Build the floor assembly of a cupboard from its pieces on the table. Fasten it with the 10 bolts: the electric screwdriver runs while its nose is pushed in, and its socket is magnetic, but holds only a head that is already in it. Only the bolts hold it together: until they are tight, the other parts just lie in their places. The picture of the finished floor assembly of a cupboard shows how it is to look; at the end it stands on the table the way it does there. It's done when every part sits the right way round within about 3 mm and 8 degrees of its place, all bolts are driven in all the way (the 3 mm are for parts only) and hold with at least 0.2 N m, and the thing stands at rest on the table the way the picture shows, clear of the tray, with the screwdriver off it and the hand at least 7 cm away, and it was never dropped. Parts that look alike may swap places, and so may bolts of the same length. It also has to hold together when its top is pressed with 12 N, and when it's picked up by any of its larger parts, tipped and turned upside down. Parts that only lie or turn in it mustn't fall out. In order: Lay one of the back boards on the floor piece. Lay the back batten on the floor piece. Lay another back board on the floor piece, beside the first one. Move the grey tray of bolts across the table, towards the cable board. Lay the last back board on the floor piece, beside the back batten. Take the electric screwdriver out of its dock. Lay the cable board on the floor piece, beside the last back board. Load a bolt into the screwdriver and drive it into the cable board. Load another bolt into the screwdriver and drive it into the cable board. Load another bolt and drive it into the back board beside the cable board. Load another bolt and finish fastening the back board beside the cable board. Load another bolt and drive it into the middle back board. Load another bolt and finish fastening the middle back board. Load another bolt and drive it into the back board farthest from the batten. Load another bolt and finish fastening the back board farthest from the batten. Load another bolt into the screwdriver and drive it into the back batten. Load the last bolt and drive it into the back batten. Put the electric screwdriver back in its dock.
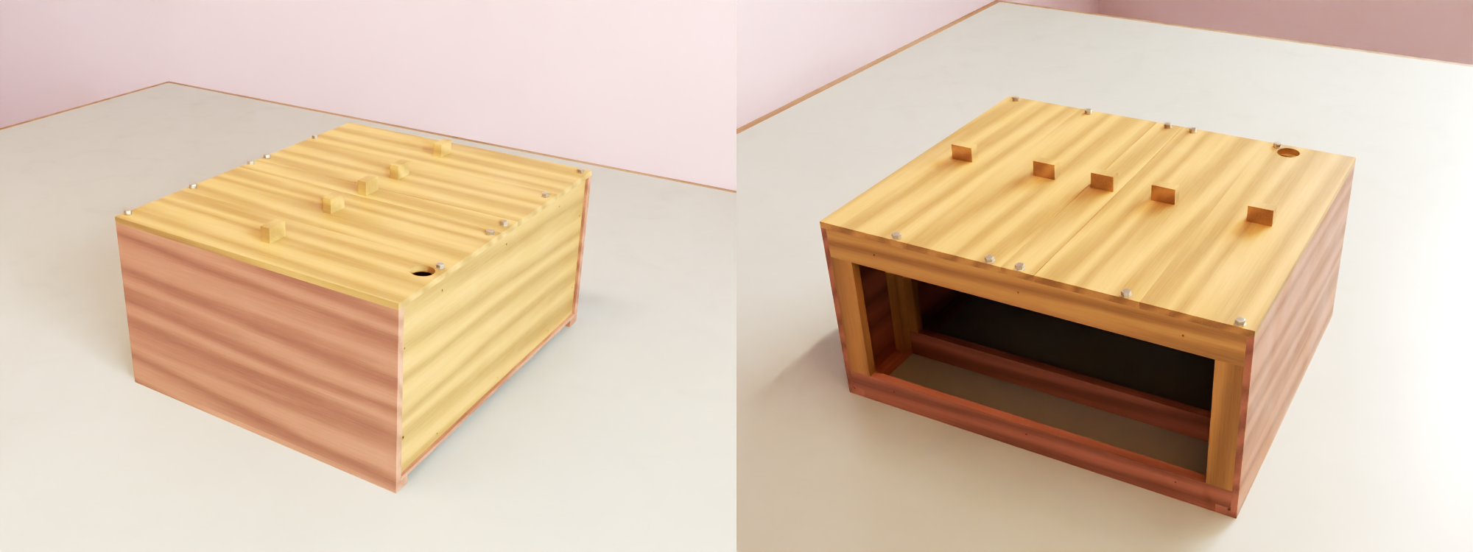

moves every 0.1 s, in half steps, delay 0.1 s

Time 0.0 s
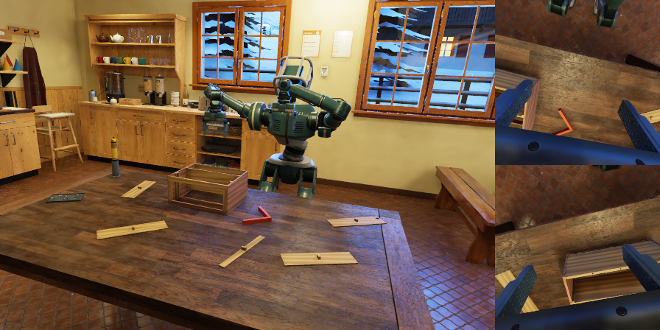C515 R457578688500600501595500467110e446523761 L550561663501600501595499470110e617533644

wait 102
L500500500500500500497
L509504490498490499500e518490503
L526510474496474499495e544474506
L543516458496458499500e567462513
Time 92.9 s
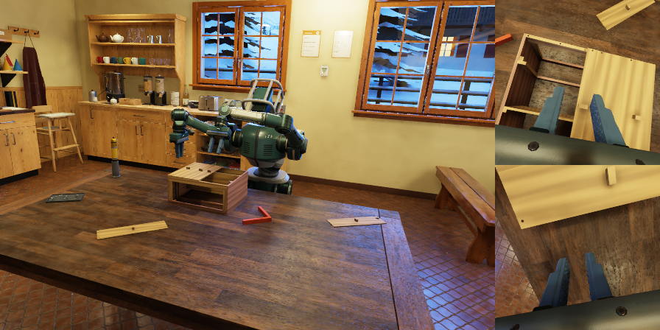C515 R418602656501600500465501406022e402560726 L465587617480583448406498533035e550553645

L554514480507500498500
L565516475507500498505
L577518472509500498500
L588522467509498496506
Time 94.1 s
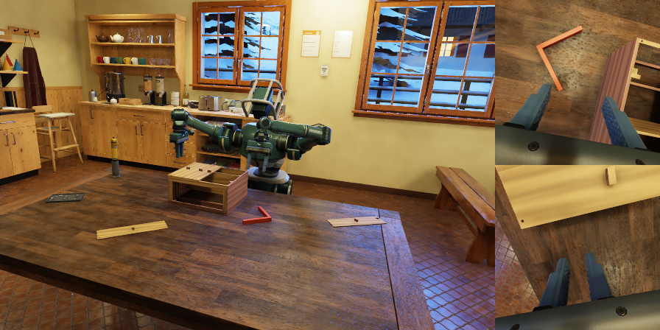C515 R418602656501600500465501406022e402560726 L519602596486593466405497531066e599565635

L595524467510498495500
L595526465510498495505
L596526463509498496500
L598526464511498497505e553518519
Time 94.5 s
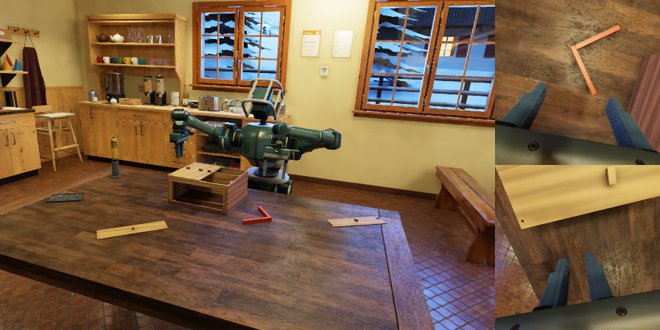C515 R418602656501600500465501406022e402560726 L540607589489596473404497529077e612570637

L600526464511498497500
L598526464509498496506
L598528464509498496500
L596528463509498496505
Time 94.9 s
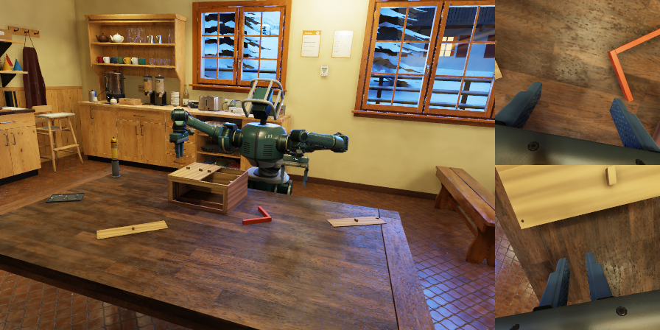C515 R418602656501600500465501406022e402561726 L561613581491598481404497528088e621575641

L596528463510500495500
L594526462510500495506
L594524462509498496500
L594524462509498496505
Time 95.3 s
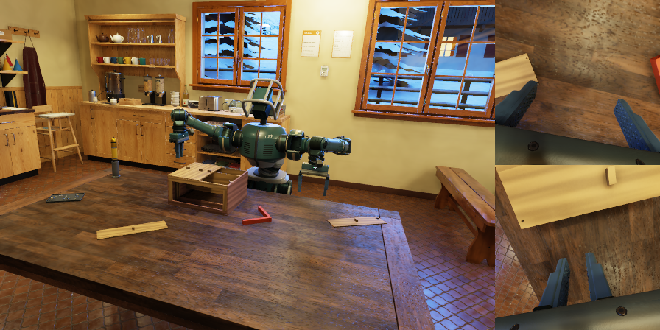C515 R418602656501600500465501406022e402561726 L581619573494599488404497527099e625578643

L593522464509498496500
L593522464509498496504e488500490
L587520467509498496500
L575516470507498496500
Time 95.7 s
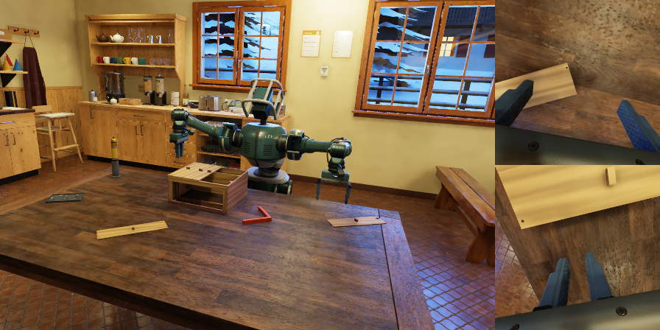C515 R418602656501600500465500406022e402560726 L601624566496600496403497526108e622579641

L563516476505500495500
L551514483505500497500
L534510491
L514504496
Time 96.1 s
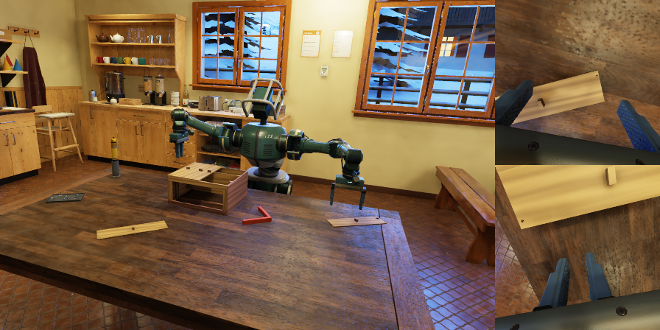C515 R418602656501600500465501406022e402560726 L612627562497600500403497526108e617580638

hold
hold
hold
hold
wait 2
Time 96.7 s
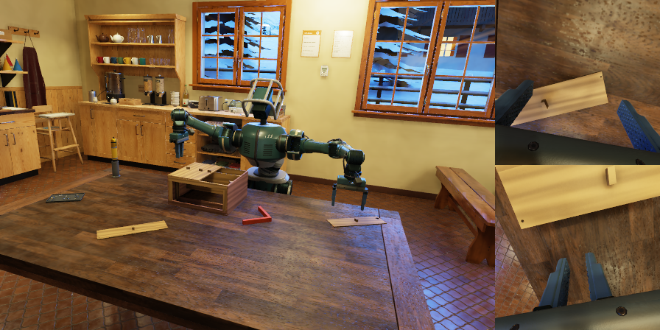C515 R418602656501600500465501406022e402560726 L612627562498600499403498525108e617580638

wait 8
B500499499
B501496495
L500500500 B503491489
B504485484
B505481479
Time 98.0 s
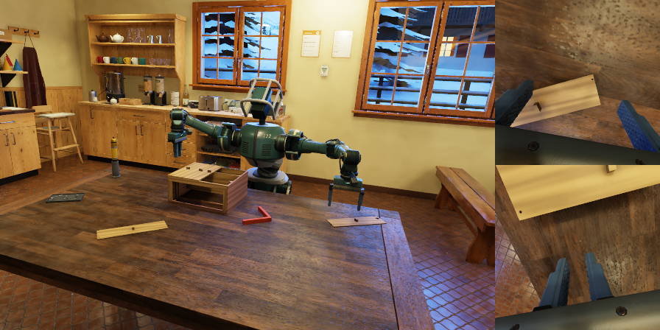C515 R413602659501600500462501407022e398560730 L604627560497600499404498528108e611580635

B506477474
B507474470
B508470467
B508467464
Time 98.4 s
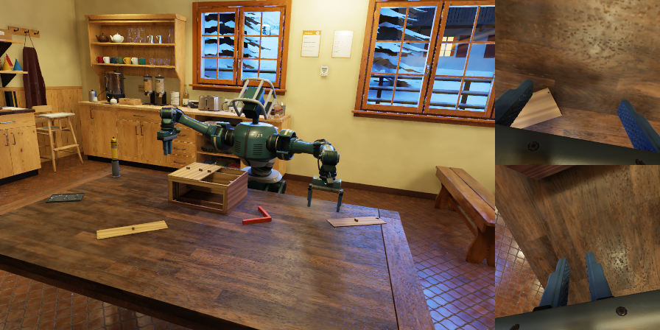C515 R395602670501600500454501411022e387560742 L577627555497600500407498536108e591580630

B508465461
B509464458
B509462457
B509461456
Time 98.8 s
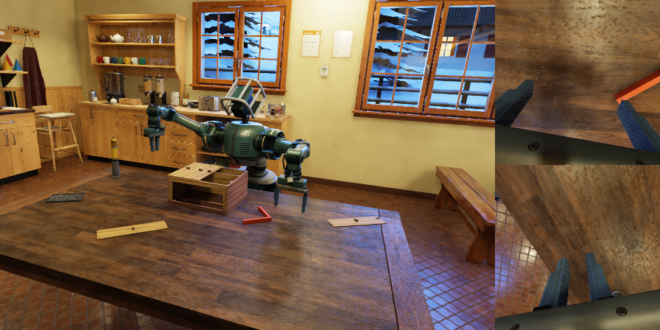C515 R372602689501600500444501417022e373560761 L539627552498600500412498547108e562580625

B509461457
B510462457
B509463458
B509465460
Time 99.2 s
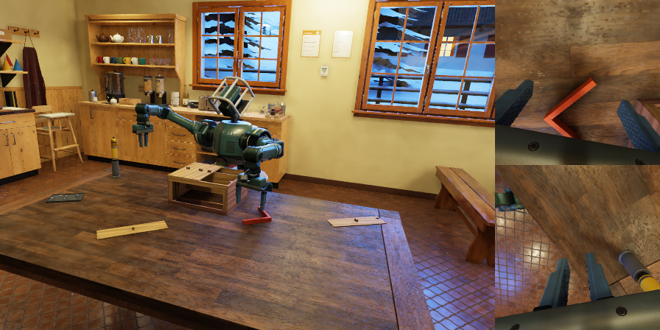C515 R351603711501600500434501425022e361560783 L499627554498600500419498558108e530580623

B508467463
B508470466
B507474470
B506477474
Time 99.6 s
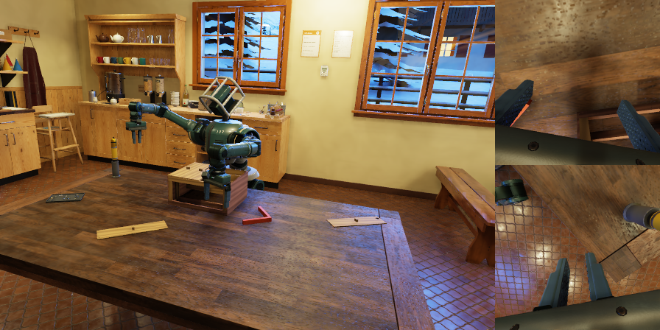C515 R336603731501600500426501432022e353560801 L467627560498600500425498566108e505580625

B505481479
B504485483
B502490488
B501495494
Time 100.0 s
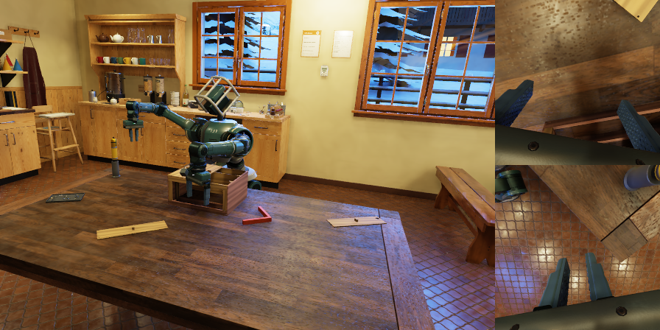C515 R329603742501600500423501436022e350560811 L451627564498600500429498570108e493580627

B502497496
B507495491
B515489481
B523481470
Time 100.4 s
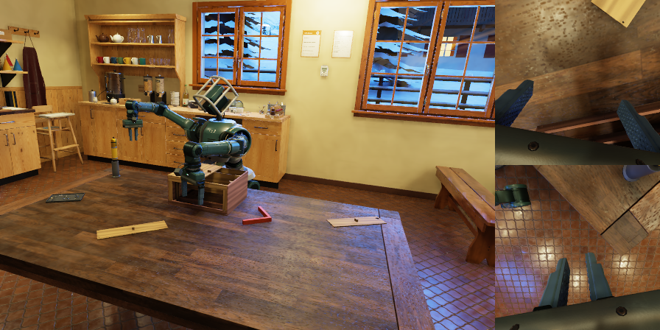C515 R325602746501600500421500439022e348560814 L442627564497600501431498572108e485580626

B529475460
B534470452
B538467446
B541464442
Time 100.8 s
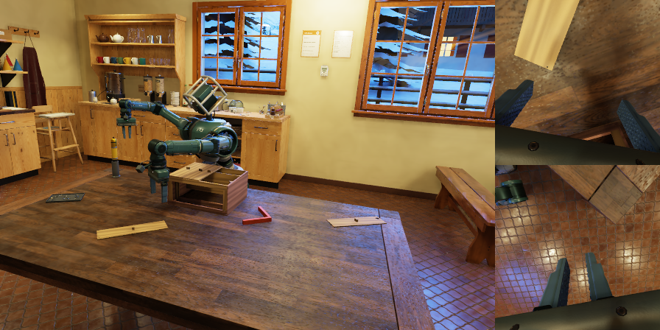C515 R307602765501600500413500450022e339560830 L397627569497600501441498581108e449580625

B543462440
B544461439
B543462440
B540464443
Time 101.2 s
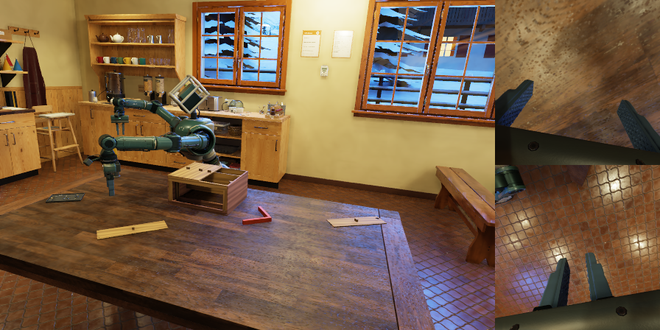C515 R286603794501600499406501466022e330560852 L340627585498600501457498590108e401580631

B537468448
B533472454
B527477462
B520482471
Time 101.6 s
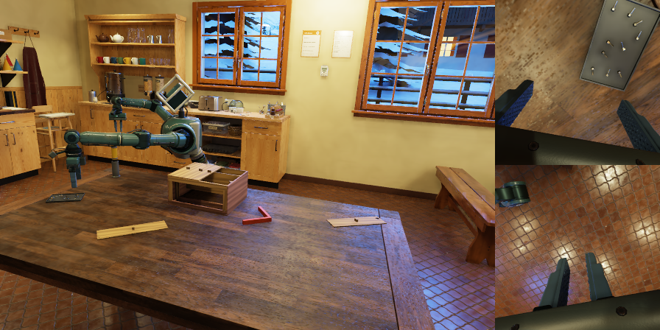C515 R274603819501600499402501480022e326560871 L299627605498600502470498595108e365580641

B513489481
B506496492
L501500498500500500500
R502498499
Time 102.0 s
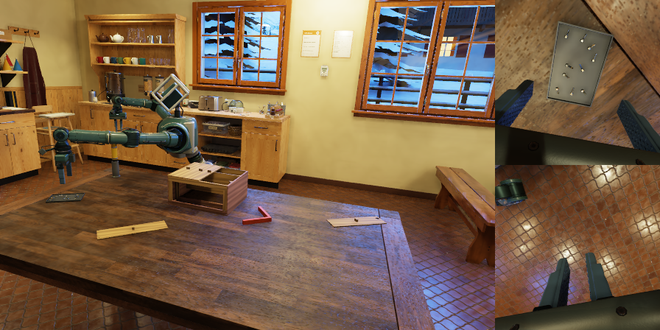C515 R272602825501600499401501483022e325560875 L289627610498600501473498596108e357580644

hold
hold
hold
hold
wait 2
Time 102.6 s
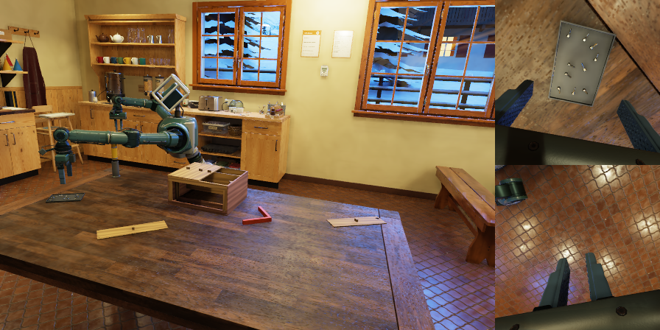C515 R272602825501600499401501483022e325560875 L289627610498600501473498596108e357580644

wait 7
L498512499
L496530501
L491552502
L489568501
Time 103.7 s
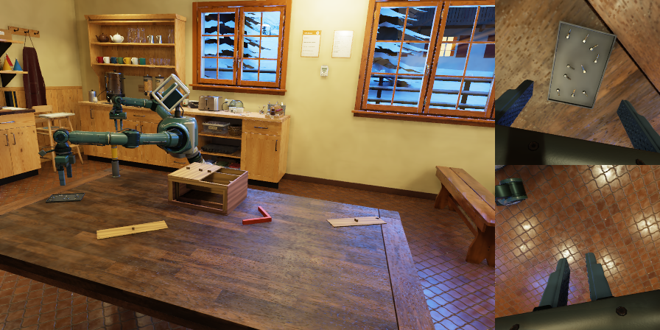C515 R272602825501600499401501483022e325560875 L289631610498600501473498596108e356583644

L492572500
L495568496
L497554497
L498538499
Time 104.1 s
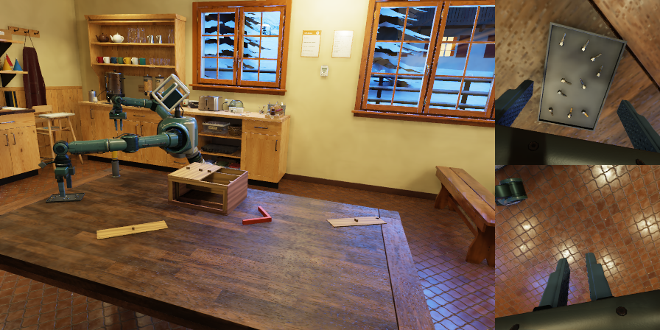C515 R272602825501600499401501483022e325560875 L287646610499600501473498596108e355589645

L500520500
hold
L500502500
L500500500500500500460
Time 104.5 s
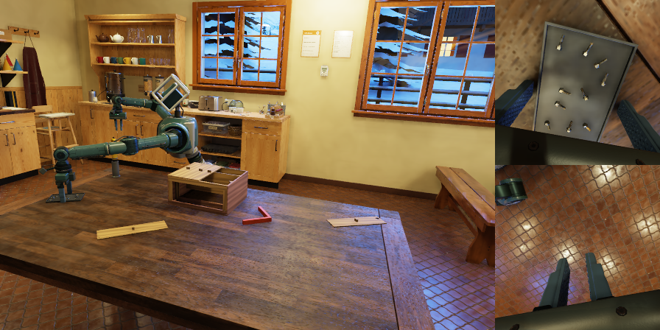C515 R272602825501600499401501483022e325560875 L287649610498600501473498596108e355590645

L500500500500500500460
L500500500500500500460
L500500500500500500460
L499500502500500500490
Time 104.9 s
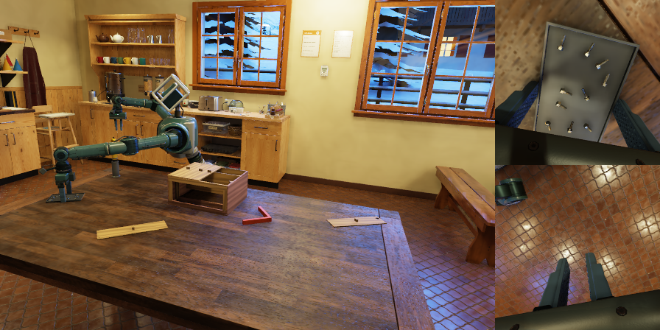C515 R272602825501600499401501483022e325560875 L287650609498600501473498596096e355590645

L499500502500500500490
L499500502500500500490
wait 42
R500498500 L499498502
R500488500 L499486502
R500472500 L499468502500502500500
R501450502 L507438496500506500500
R501432502 L520412489499512502500
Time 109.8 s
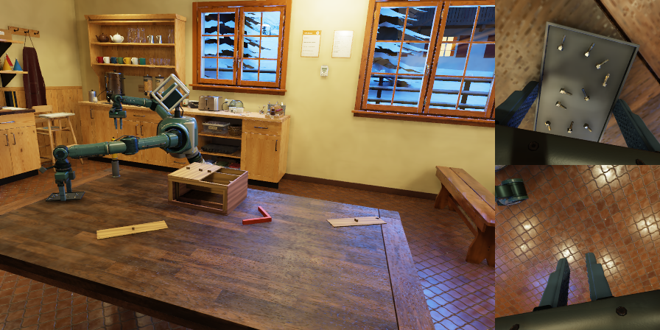C515 R272597825501600499401501483022e325559874 L288644609499600501475498597096e355588645

R502426501 L542410477499524502500
R504430501 L562424466499536502500
R503446503 L570434460500542500500
R502464501e503480488 L570436460500542500500
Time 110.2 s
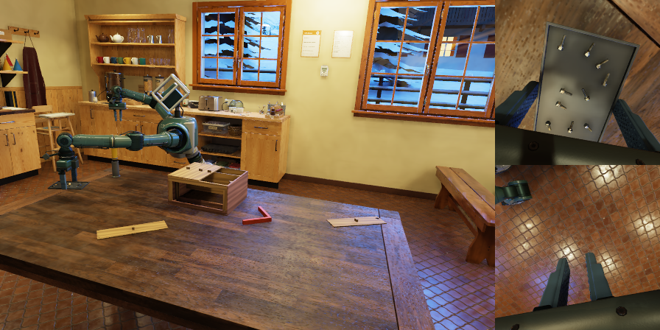C515 R273582825501600499401500483022e325554870 L299629603499600501499499600096e366582640

R499482502 L567436461500542500500
L572436458500544500500
L572434458500544500500
L572432460500542500500
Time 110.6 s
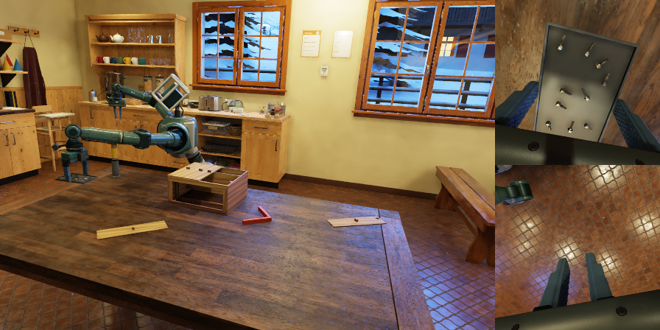C515 R273580825501600499401501483022e325552869 L315616594499600502531499595096e375578637

L569432462500542500500
L567436461500542500500
L562442464500540500500
L557446468500536500500
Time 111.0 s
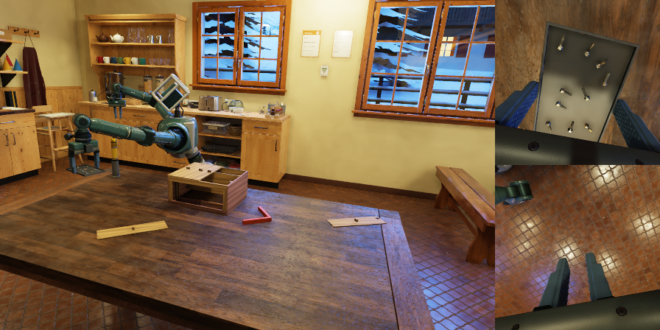C515 R273580825501600500401501483022e325552869 L330604586500600502559498581096e379574637

L542456479500528500500
L527470487498518499500
L512482495498508499500
L502490499
